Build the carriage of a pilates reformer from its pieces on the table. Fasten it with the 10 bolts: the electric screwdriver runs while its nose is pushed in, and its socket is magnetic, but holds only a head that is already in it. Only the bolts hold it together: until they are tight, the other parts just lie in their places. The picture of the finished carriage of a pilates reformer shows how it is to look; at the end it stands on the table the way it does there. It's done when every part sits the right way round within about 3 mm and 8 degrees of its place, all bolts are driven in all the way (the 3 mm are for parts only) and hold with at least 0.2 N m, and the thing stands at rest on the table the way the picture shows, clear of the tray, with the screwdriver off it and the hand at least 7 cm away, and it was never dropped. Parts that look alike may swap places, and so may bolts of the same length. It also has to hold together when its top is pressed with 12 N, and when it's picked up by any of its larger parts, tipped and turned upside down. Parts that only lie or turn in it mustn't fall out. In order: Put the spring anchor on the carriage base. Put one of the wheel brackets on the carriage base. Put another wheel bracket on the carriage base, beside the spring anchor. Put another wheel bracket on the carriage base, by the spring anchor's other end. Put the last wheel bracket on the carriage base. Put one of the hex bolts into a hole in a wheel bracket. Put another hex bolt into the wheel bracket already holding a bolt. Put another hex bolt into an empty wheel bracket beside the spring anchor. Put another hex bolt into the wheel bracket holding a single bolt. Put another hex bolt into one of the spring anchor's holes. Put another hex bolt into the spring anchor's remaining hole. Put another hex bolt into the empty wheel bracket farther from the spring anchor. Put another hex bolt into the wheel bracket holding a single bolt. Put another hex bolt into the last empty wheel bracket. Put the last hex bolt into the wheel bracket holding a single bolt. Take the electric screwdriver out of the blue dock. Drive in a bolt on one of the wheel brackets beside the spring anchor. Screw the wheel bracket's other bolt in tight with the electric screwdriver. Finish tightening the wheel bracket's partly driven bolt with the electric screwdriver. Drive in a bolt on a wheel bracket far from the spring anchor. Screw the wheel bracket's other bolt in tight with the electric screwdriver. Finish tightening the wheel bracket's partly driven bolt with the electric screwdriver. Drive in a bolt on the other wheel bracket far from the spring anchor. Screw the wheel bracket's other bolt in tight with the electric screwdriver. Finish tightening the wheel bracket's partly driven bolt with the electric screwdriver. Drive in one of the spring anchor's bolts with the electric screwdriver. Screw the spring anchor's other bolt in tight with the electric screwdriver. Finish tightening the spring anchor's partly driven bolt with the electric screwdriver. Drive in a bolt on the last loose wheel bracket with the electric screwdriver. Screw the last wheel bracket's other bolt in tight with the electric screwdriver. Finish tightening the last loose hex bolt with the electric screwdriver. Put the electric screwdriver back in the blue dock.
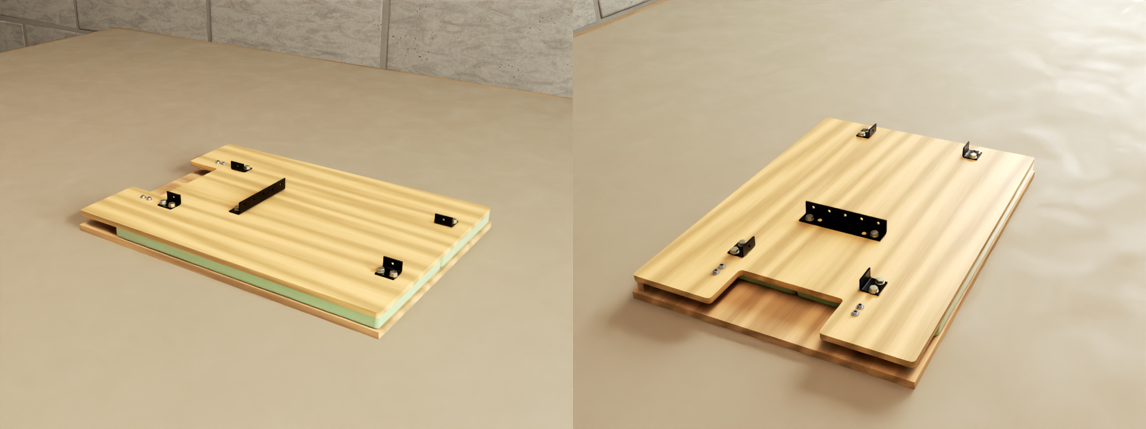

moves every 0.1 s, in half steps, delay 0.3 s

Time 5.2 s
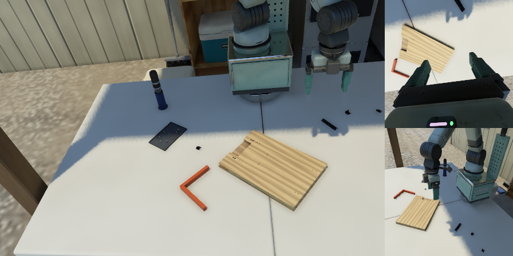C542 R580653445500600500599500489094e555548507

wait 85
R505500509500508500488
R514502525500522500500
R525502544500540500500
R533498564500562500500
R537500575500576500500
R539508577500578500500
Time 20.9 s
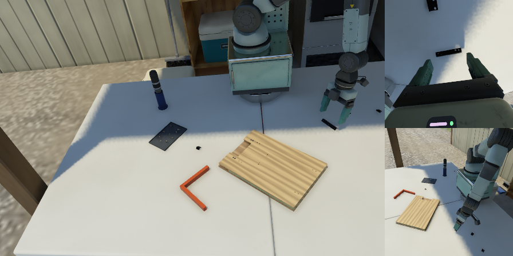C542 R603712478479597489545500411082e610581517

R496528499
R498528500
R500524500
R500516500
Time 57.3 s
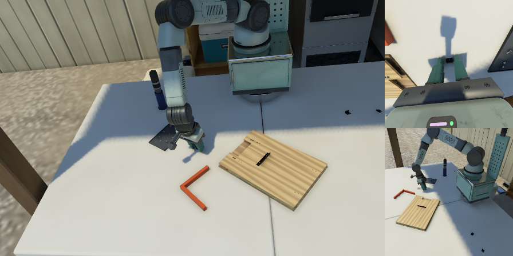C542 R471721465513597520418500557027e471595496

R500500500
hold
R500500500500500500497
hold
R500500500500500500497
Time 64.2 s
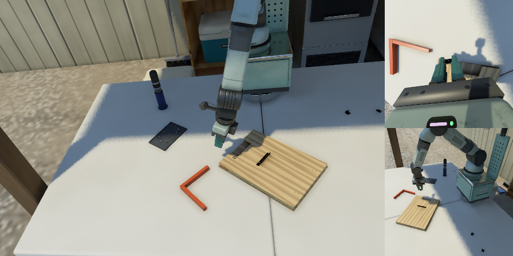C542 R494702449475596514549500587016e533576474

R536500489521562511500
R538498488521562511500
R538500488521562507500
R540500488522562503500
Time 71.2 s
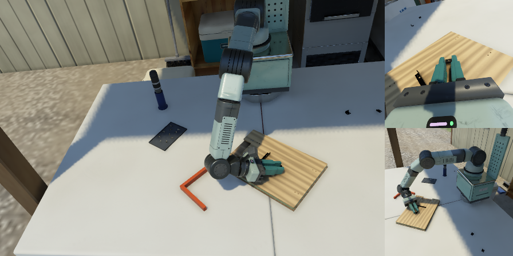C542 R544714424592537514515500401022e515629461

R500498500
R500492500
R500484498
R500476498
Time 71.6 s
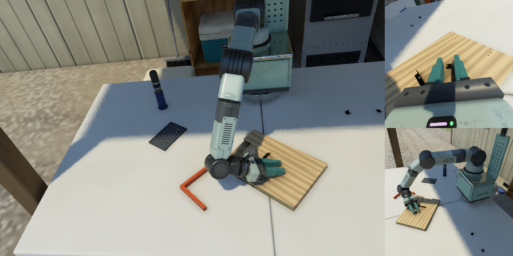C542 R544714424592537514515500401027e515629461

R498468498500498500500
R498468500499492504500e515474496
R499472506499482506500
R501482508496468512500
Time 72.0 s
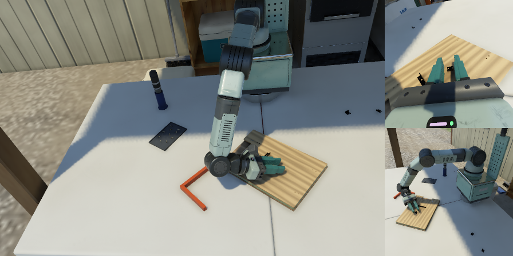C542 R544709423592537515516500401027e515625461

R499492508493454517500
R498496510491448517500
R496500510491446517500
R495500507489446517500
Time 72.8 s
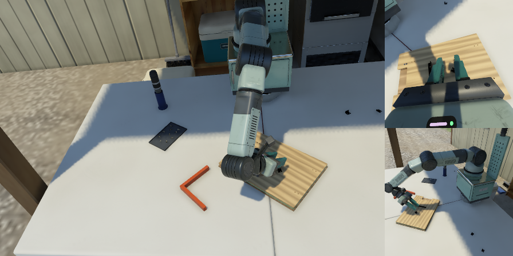C542 R543704426560557556569500427027e528627459

R494504501480442509500
R492504499479444507500e568468505
R492504499477442505500
R492502497479442503500
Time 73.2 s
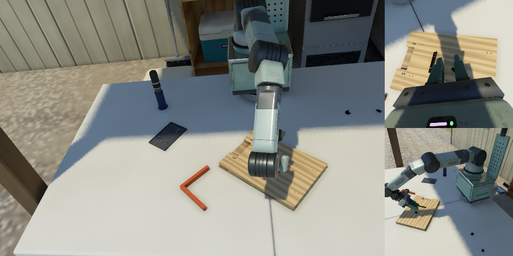C542 R541705428527570566593499463027e538625458

R495502495478442501500
R497504493476440498500
R497504493479440495500
R499502494479438491500
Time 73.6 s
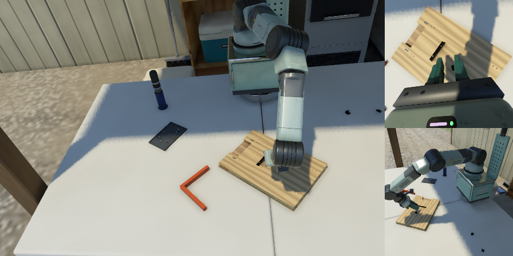C542 R540706427497581559600499506027e552617460

R501500492479438489500
R503500492480438487500
R505502493480436485500
R505502491484438483500
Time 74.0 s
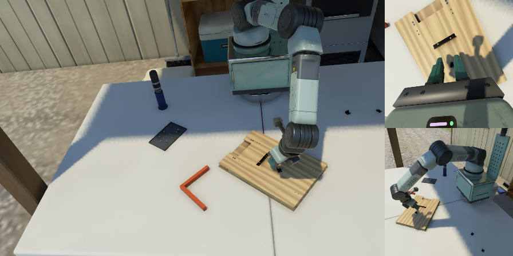C542 R539707426479590538586499551027e562604465

R507502491487438480500
R509502495489436478500
R509500495492434476500
R511500496494434475500
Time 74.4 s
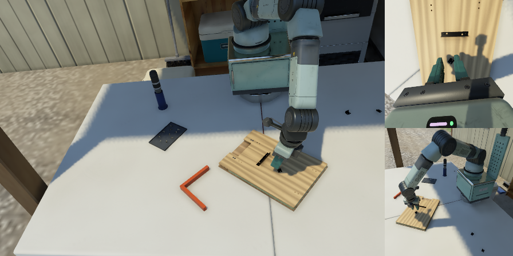C542 R540707424477596514552499585027e563592469

R510500498496438475500
R508500499499452480500
R504500501502468488500e462498498
R504500501501484494500
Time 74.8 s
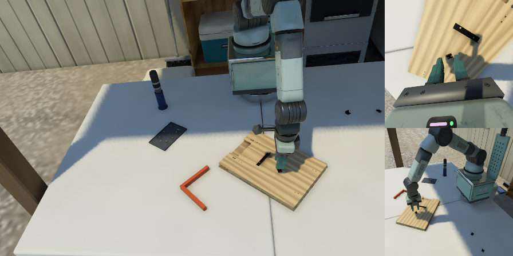C542 R542708423492600501505500600027e550584470

hold
hold
hold
hold
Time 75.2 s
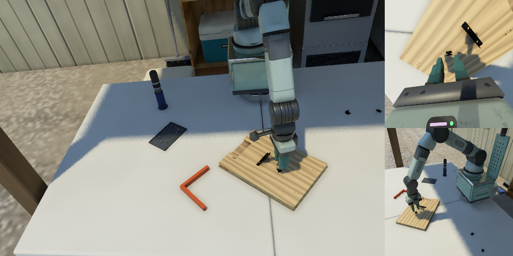C542 R543708423500600500484500599027e541582470

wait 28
R498506502
R497514504
R497524504
R498530500
R498530498
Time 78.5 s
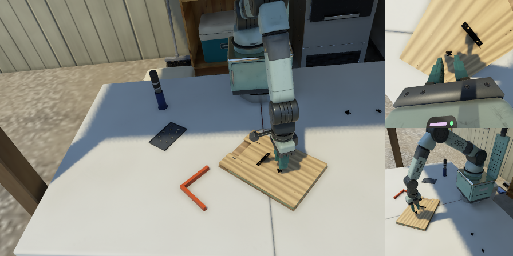C542 R543709423500600500484500599027e540583470

R500526500
R500518500
R502510498
hold
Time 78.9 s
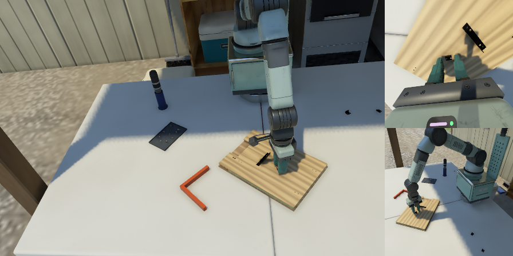C542 R543714424500600500484500599027e540587468

hold
R498500500500500500497
hold
R500500500500500500497
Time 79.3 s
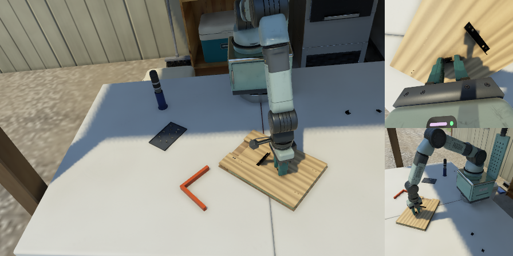C542 R543717423500600500484500599027e540589467

hold
R500500500500500500497
hold
R500500500500500500497
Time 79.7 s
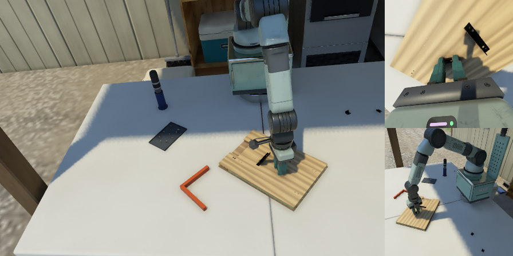C542 R543717423500600500484500599021e540589467

hold
R500500500500500500497
hold
hold
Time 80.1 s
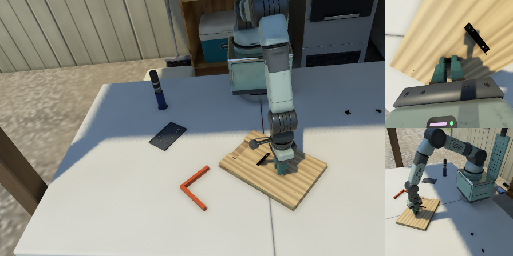C542 R543717423500600500484500599016e540589467

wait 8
R500498500
R502488498
R504478499
R516474500500492500500
R532474501500480500500
R561480495500460500500
R585492489500442500500
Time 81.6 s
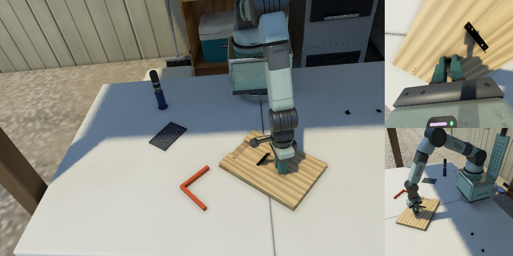C542 R543714423500600500484500599016e540587468

R598500485502432500500
R592504484500434500500
R562510490500456500500e533520495
R537516496500478500500
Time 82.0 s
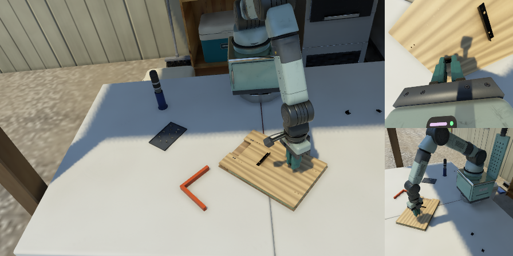C542 R556710422500600500457500590016e545585469

R514510498
hold
hold
R498500500500500500500
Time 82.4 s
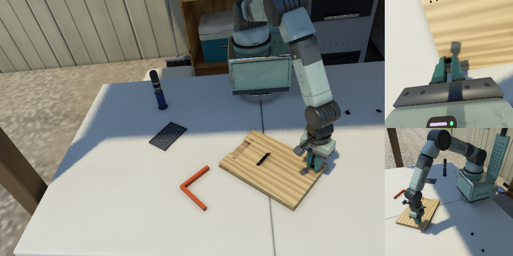C542 R570712420499600500428499570016e552590467

hold
R500500500
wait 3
R500506500
R500516500500498500500
R500520498
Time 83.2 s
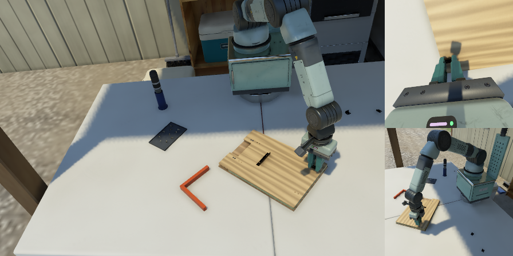C542 R571713420500600500428500570016e553590467

R498516498
R498512500
R500508500
R500504500
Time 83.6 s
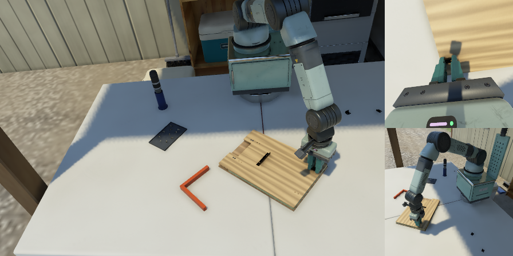C542 R571715419500600500428500569016e553593466

R500504500
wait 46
R500504500500500500508
hold
hold
hold
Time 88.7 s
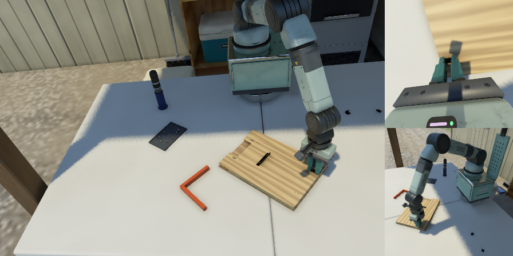C542 R571717419500600500428500569016e553594466

R500498500
R500490500
R500478500
R500466500
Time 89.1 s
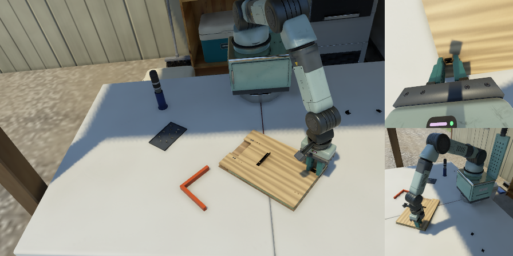C542 R571717419500600500428500569024e553594466

R501462506500498500503
R509462518
R523470536500494500500
R541478559500486500500
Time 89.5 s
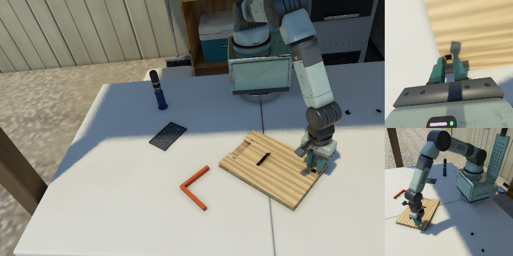C542 R571712420500600500427500569024e552591467

R551486575500480500500
R556492582500478500500
R560498584502476500500
R556502584502476500500
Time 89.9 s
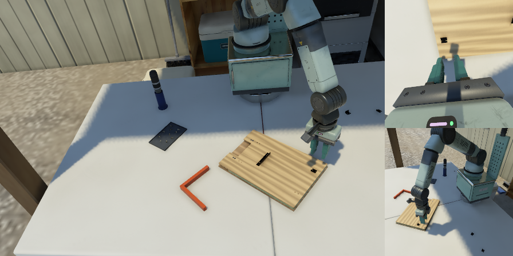C542 R577706430500600500422500563027e555582472

R552504581500478500500
R552502579500478500500
R552500579500476500500
R554498579500476500500
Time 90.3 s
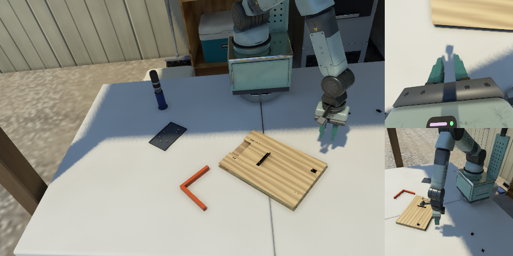C542 R590705448500600500412500548027e564576479

R555498577502476500500e550488540
R556498580502476498500
R556500580500476500500
R554504579500478500500
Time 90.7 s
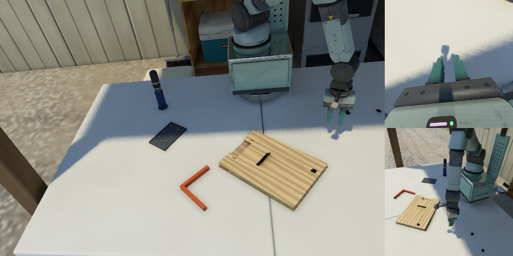C542 R603705468499600500404500529027e578572489

R552512579500478500500
R550524579502480500500
R543532561502486500500
R527532535500492500500
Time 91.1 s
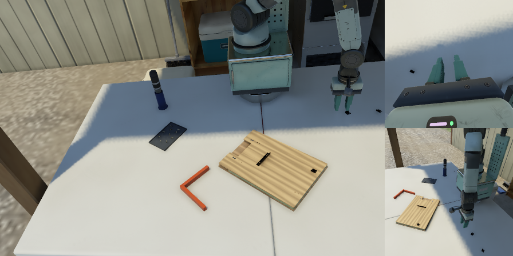C542 R615707485500600500401500512027e590571499

R511524510
R502512500
hold
R500500500
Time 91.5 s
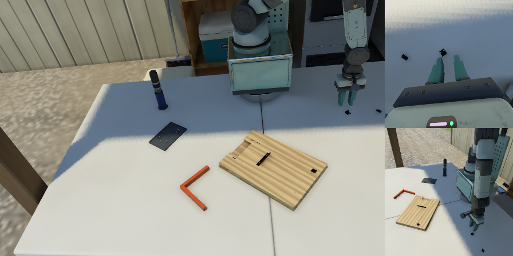C542 R621712494499600500400499505027e597576503

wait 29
R500500500500496500500
R504504501500484500500
R506508501500472500500
R506514501500466500500
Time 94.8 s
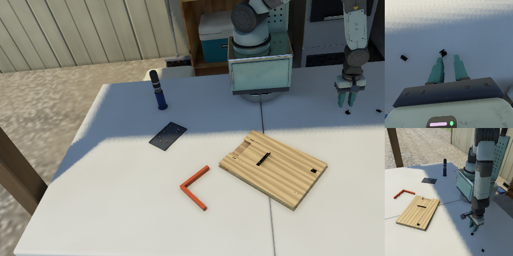C542 R622713494500600500400500505027e598577503

R506518503500464500500
R508520503500464500500
R508520501500468498500
R506520501500482498500
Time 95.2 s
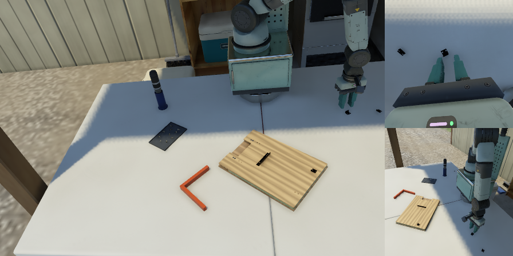C542 R623716494499600500401499483027e599580501

R502518500
R500516500
R500510498
hold
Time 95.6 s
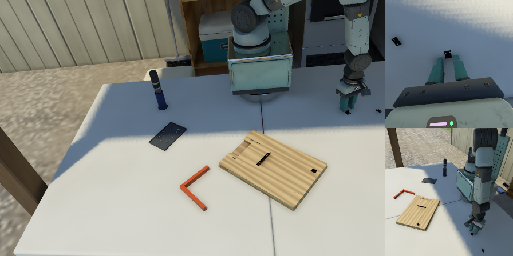C542 R624720495500600500406500465027e601584500

R498502500
R498502500500500500497
hold
hold
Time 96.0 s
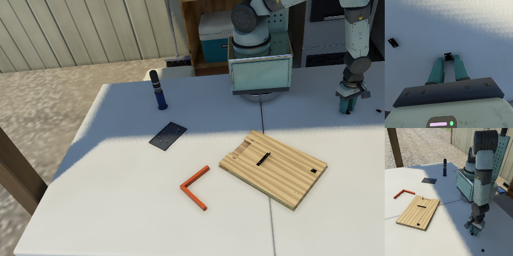C542 R624722494500600500406500466027e602585500

hold
R500500500500500500497
hold
R500500500500500500497
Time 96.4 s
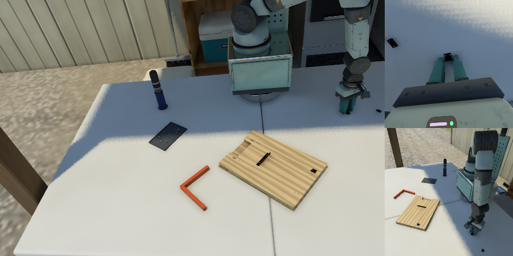C542 R624722494500600500406500466024e602585500

hold
R500500500500500500497
hold
R500500500500500500497
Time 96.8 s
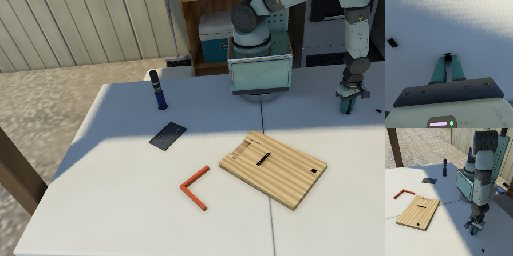C542 R624722494500600500406500466018e602585500

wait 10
R500494500
R502484500
R498472500
R495460495
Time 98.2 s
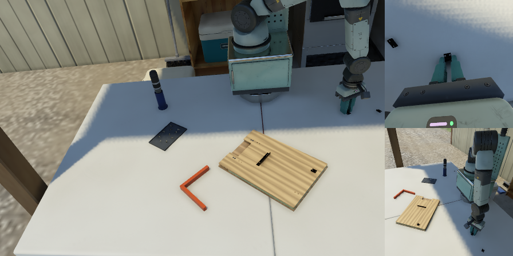C542 R624722494500600500406500466016e602585500

R478456486500504500500
R445458473500512502500
R423462464500518500500e444458483
R415468460500522500500
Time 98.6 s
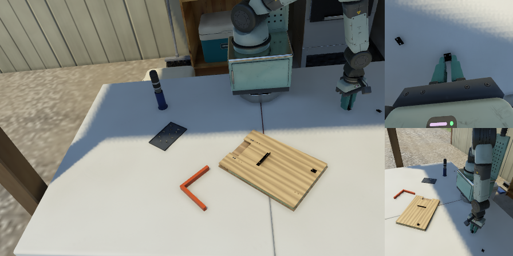C542 R623715493501600500406500466016e598580500

R409476459502526500500
R409486459502528500500
R411494460500528502500
R414498456500528502500
